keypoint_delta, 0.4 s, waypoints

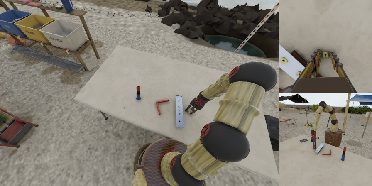R 469 926 380, 0 100 0, 68 0 -73, 36. Base. Camera 952, 0 85 53, 100 0 0

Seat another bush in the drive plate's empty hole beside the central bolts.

R499499501513500485489500512 B500499500
